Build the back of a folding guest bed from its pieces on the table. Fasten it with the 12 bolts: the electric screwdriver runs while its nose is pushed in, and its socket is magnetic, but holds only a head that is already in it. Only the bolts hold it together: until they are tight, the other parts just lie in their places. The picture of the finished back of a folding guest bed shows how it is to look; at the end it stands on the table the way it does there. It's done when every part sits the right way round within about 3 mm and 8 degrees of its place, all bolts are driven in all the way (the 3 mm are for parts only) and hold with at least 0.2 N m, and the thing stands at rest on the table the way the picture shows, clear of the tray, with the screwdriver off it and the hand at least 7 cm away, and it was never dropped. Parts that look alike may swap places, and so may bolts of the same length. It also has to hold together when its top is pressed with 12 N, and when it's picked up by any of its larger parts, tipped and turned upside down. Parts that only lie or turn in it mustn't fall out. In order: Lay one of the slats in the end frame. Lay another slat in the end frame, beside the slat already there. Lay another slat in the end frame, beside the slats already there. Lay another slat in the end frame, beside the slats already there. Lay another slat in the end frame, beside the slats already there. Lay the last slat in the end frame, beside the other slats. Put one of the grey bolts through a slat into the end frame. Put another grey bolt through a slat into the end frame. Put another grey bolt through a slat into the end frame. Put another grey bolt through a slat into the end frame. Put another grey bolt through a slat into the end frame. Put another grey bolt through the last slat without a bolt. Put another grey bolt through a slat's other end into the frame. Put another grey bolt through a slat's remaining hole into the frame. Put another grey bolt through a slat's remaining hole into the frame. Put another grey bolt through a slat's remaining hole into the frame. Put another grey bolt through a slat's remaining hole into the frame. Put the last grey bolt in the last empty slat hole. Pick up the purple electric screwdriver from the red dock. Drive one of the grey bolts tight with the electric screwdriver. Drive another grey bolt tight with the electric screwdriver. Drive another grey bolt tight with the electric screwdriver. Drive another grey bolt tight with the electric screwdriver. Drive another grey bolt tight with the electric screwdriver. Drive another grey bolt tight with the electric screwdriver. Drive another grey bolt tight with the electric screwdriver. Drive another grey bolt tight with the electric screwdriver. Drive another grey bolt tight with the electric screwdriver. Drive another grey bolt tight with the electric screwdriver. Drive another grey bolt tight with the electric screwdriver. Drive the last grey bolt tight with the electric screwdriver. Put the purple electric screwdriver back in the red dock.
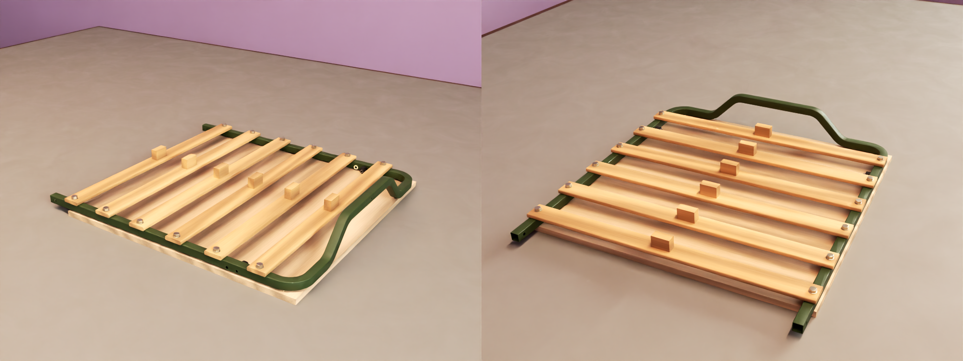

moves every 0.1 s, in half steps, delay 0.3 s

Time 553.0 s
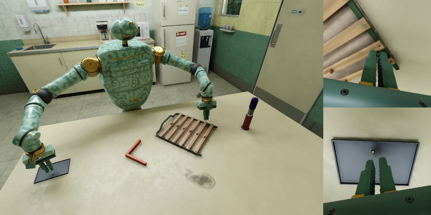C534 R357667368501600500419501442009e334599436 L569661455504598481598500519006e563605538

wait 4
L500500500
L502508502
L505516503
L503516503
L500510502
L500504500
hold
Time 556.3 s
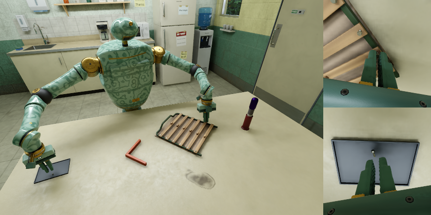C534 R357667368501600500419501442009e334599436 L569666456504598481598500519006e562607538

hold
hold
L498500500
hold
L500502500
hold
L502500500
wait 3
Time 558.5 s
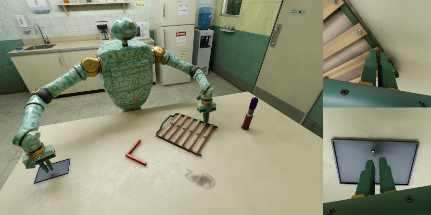C534 R357667368501600500419501442009e334599436 L569666456504598481598500519006e561610538

hold
hold
hold
hold
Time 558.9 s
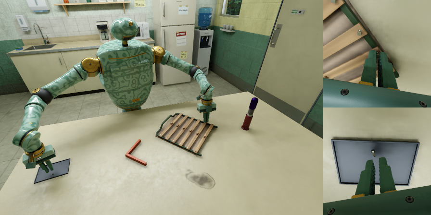C534 R357667368501600500419501442009e334599436 L569666456504598481598500519006e561610538

hold
L500502500500500500508
hold
L500500500500500500514
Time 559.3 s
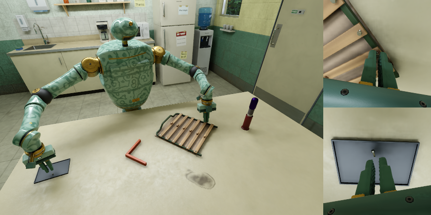C534 R357667368501600500419501442009e334599436 L569666456504598481598500519006e561610538

L500500500500500500509
hold
hold
hold
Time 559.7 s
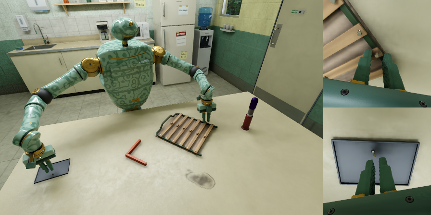C534 R357667368501600500419501442009e334599436 L570666456504598481598500519015e561610538

hold
R500500502
R502508502500504500500 L500494500
R504518499500506500500 L500488500
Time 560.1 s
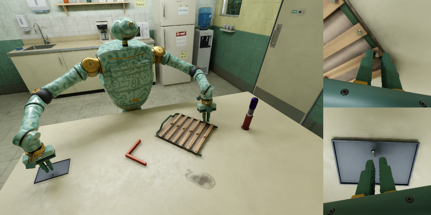C534 R357667368501600500419501442009e334599436 L570666456504598481598500519015e561610538

R504522499500506500500 L500470502
R504520501500506500500 L501454504
R502516502 L501452504
R500512502 L501462504
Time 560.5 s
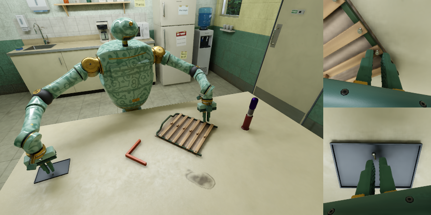C534 R358670368501600500417501445009e335601436 L570663456504598481598500519015e562608538

R502506502 L498478502
hold
hold
hold
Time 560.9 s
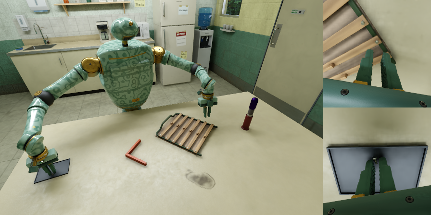C534 R358672368501600500416501446008e336602435 L570655456504598481598500519015e563605539

hold
R500502502500500498497
hold
hold
R500502500502500500497
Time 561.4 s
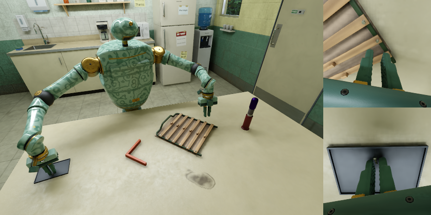C534 R358672368502600500416501446004e336602436 L570655456504598481598500519015e563605539

hold
R500502500500500500500
R500502500500500500508
hold
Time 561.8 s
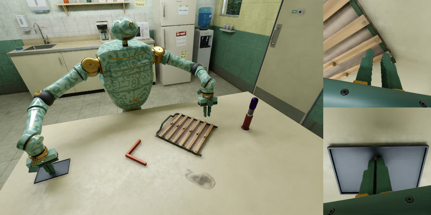C534 R358672368502600500416502446001e336602435 L570655456504598481598500519015e563605539

hold
hold
hold
hold
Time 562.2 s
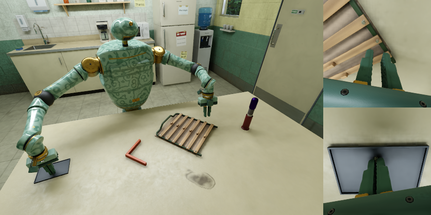C534 R359672368502600500416502446002e336602435 L570655456504598481598500519015e563605539

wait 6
R500500500
R498492502 L500500500
R503482505500498500500 L500496498
R515470511501490496500 L493486497500502500500
R532466522503480487500 L481478498500506500500
R558472538505468478500 L454472494500512500500
R579480552505458470500 L428470490500520500500
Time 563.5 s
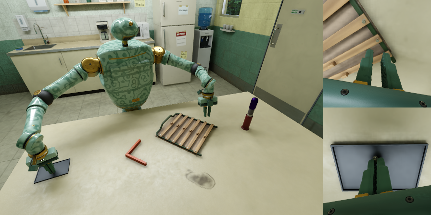C534 R360669369503600501418503443002e334600436 L569654456503598481598500518015e563604538

R587484558507452466500 L409474488500526500500
R589484560508450463500 L398476486500530500500
R592484563506452462500 L396478487500530500500
R593484565504454462500e500518508 L396480487500530502500
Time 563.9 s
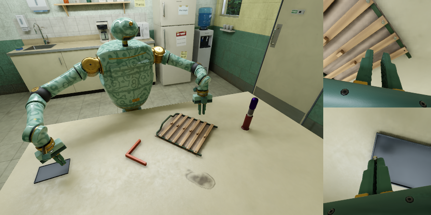C534 R376664379522597508440520422002e331598439 L555648454501598481600500504015e563603536

R591482567503456460500 L400476486500530502500
R591480567503458460500 L402476485500530502500
R591478565503460458500 L403474487500530500500
R589480566503464458500 L401476490500530500500
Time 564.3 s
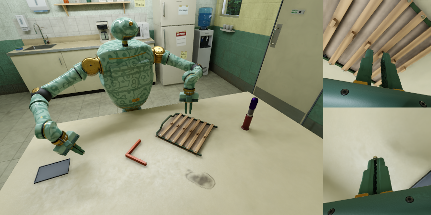C534 R396660393542588522478534408002e331601440 L532643451497598481598500481015e561602527

R589482566500466457500 L397476489500530502500
R589482566500468457500 L397476489500530502500
R589480566500470457500 L396478493500530500500e461496437
R590476563500472457500 L396480493500530500500
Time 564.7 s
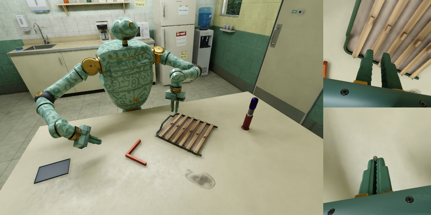C534 R416656408559572537516535408002e334607440 L510638448492598482591500459015e555600514

R588474562500474457500 L397480491500530502500
R586474560501478459500 L401480490500530502500
R586476560501482459500 L406480491500530500500
R586478562501484459500 L413486489498526500500e441500450
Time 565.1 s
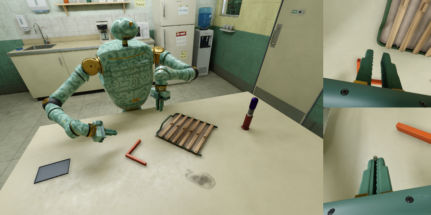C534 R435651422569551552546525415002e341618440 L487633446488598485579500439015e546598500

R583478559501486461500 L429502487498520502500
R574480553502488465500 L448518487500514502500
R556484539502492475500 L468528487
R534490525501496485500 L483528489
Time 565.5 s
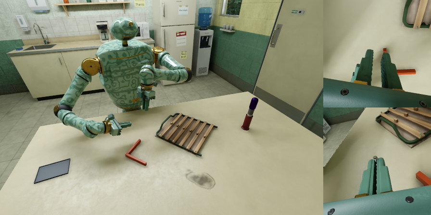C534 R454646435574529561562509422002e353630442 L468631443486598487566500425015e533597489

R515494513500500492500 L493516495
R503498503
L500500500
L500500500
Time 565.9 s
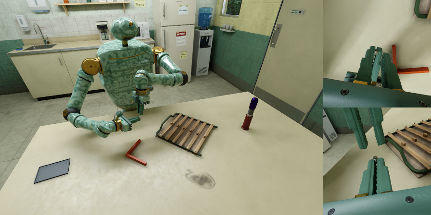C534 R463644441574518564565501424002e359635443 L463636441485598488564500423015e529601487

hold
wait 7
L498502502500500500497
L496506501500500500507
L493512497
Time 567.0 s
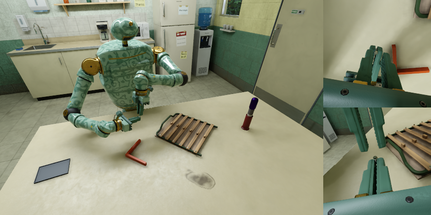C534 R462644441575518564565501424002e359635444 L463636441485598488564500423015e529601487

L493514497
L493512497
L496508499
hold
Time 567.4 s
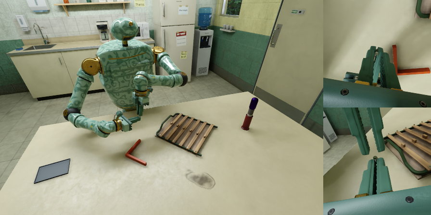C534 R462644441575518564565501424002e359635444 L462639441485598488564500423012e528603487

hold
L502500502498500500497
hold
L500498500500500500497
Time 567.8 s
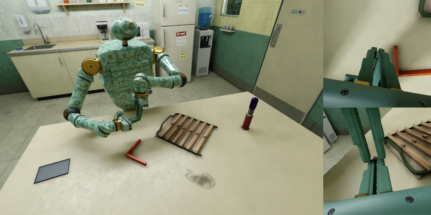C534 R462644441575518564565501424002e359635444 L462640440485598488564500423012e527604487

hold
hold
hold
hold
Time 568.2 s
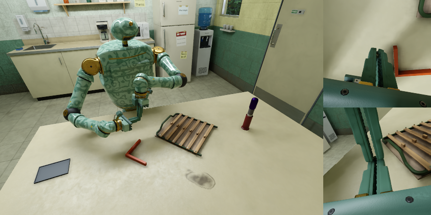C534 R462644441575518564565500424002e359635444 L462640440485598488564500423005e527604488

L498498500500500500505
hold
hold
hold
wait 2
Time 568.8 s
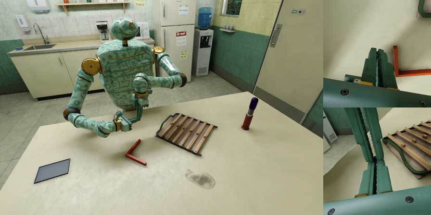C534 R462644441575518564565501424002e359635444 L462640440485598488564500423006e527604487

hold
hold
hold
R500500502500500502514
R500500502500500502507
hold
L500500502
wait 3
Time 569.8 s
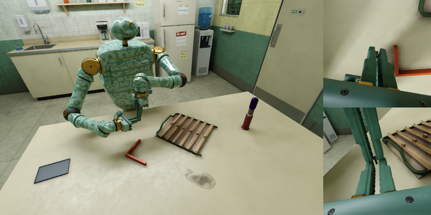C534 R462644441574518564565501424008e359635443 L462640440485598488564500423005e527604488

R495500497
R488500491
R475502481495498503500
R463504472487494507500
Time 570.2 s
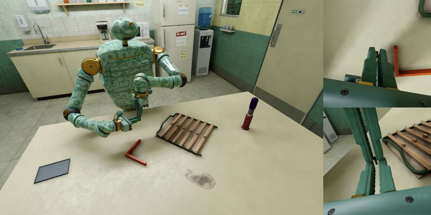C534 R462644440574518564565501424008e359635443 L462640440485598488564500423005e527604488

R456500469473490516500 L511500502500496500500
R456492471458484530500e484442456 L525502502500488500500
R457484473447480539500 L548506505500478500500e532508523
R453480474441476540500 L573510506500468500500
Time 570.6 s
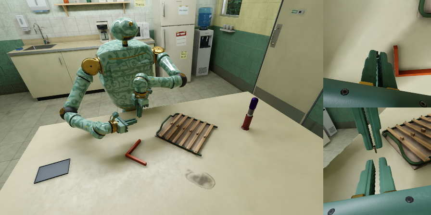C534 R455644435570530565568497427008e355629439 L463640440485598488565500424005e528604488

R451478474440476542500 L585510505500462500500
R449476473440478542500 L586510507500460500500
R448474471438476543500 L586512509500460498500
R450470468438476543500 L588514509500458498500e544504547
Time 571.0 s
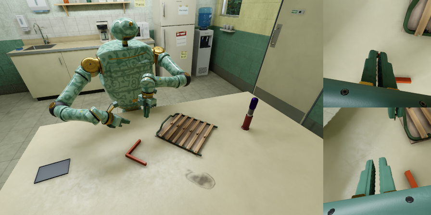C534 R444641429545573552581492442008e354612428 L477642441488598484580500440005e538605495

R456470469445478539500 L592514510500458500500
R464474475455482535500 L594514509502460500500
R476482483468488524500 L594510505502460500500
R488492491482492512500 L591508504500458500500
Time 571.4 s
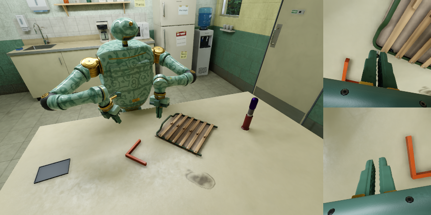C534 R433635422512598517591496459008e356596421 L497645443493598481595500469005e548605506

R495498497 L590508506500458498500
L588508509500460498500e521500540
L591508510500460500500
L592510510500460500500
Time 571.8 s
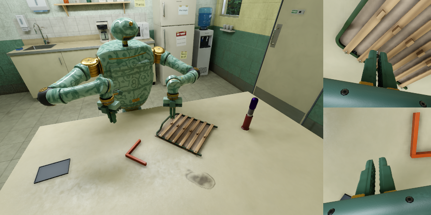C534 R430633419499600502594501465008e358590419 L517648444500598480600500500005e555604515

L590512508500458498500
L588512509500458498500
L590512508500460500500
L591512510500460500500
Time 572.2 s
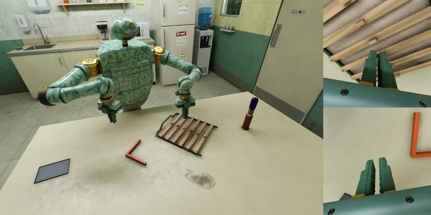C534 R430633419499600502594501465008e359590419 L538650446506598481595500531005e559603523

L591512510500458498500
L590508508500458498500
L586508509500460498500
L583510512500462498500
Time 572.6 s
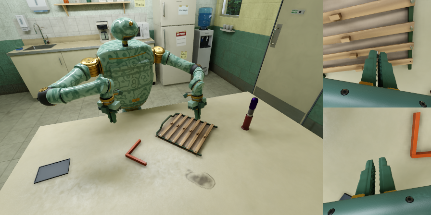C534 R430633419499600502594501465008e359590419 L558653447511598484580500559005e561602527

L568518509500468498500
L546524506500478498500
L525526502500490498500
L506524501498498500500
